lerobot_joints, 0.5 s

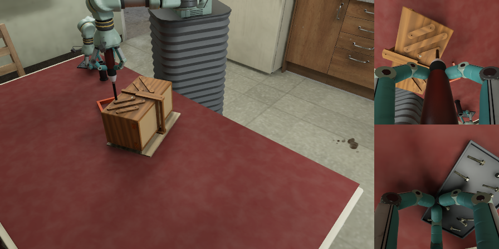R joints 64 31 -86 79 -134 82 -31, 548 -175 3, 7 9 -99, -54 -83 -11, 10, tips 0 -13 130, 12 7 132, -12 7 132. L joints 119 60 -119 72 -112 110 -17, 515 508 320, 1 1 -100, 99 17 1, 27, tips 0 24 132, 18 -9 132, -18 -9 132. Torso joints 396. Base. Camera 634 1547 835, -29 -74 -61, -93 37 -1
{"right_j1.pos": 63.8, "right_j2.pos": 31.3, "right_j3.pos": -86.5, "right_j4.pos": 78.8, "right_j5.pos": -133.5, "right_j6.pos": 82.4, "right_j7.pos": -31.2, "right_grip.pos": 7, "right_thumb_x.pos": 0.0, "right_thumb_y.pos": -12.5, "right_thumb_z.pos": 130.5, "right_index_x.pos": 11.5, "right_index_y.pos": 6.5, "right_index_z.pos": 132.3, "right_middle_x.pos": -11.7, "right_middle_y.pos": 6.7, "right_middle_z.pos": 132.3, "left_j1.pos": 118.6, "left_j2.pos": 59.5, "left_j3.pos": -119.0, "left_j4.pos": 71.7, "left_j5.pos": -111.5, "left_j6.pos": 109.6, "left_j7.pos": -16.8, "left_grip.pos": 19, "left_thumb_x.pos": 0.0, "left_thumb_y.pos": 23.5, "left_thumb_z.pos": 131.7, "left_index_x.pos": 18.4, "left_index_y.pos": -9.4, "left_index_z.pos": 131.6, "left_middle_x.pos": -17.9, "left_middle_y.pos": -8.6, "left_middle_z.pos": 131.7, "t1.pos": 396.1, "forward.pos": 0.0, "left.pos": 0.0, "turn_left.pos": 0.0}

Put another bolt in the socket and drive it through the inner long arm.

{"right_j1.pos": 63.4, "right_j2.pos": 31.0, "right_j3.pos": -86.6, "right_j4.pos": 78.1, "right_j5.pos": -133.5, "right_j6.pos": 82.1, "right_j7.pos": -31.4, "right_grip.pos": 0, "right_thumb_x.pos": 0.0, "right_thumb_y.pos": -8.6, "right_thumb_z.pos": 129.2, "right_index_x.pos": 3.4, "right_index_y.pos": 1.9, "right_index_z.pos": 127.1, "right_middle_x.pos": -3.5, "right_middle_y.pos": 2.1, "right_middle_z.pos": 127.0, "left_j1.pos": 118.1, "left_j2.pos": 59.4, "left_j3.pos": -119.0, "left_j4.pos": 71.5, "left_j5.pos": -111.3, "left_j6.pos": 109.4, "left_j7.pos": -16.9, "left_grip.pos": 9, "left_thumb_x.pos": 1.0, "left_thumb_y.pos": 6.6, "left_thumb_z.pos": 120.8, "left_index_x.pos": -1.5, "left_index_y.pos": 4.7, "left_index_z.pos": 113.7, "left_middle_x.pos": -4.0, "left_middle_y.pos": -0.5, "left_middle_z.pos": 121.8, "t1.pos": 395.8, "forward.pos": 0.0, "left.pos": 0.0, "turn_left.pos": 0.0}
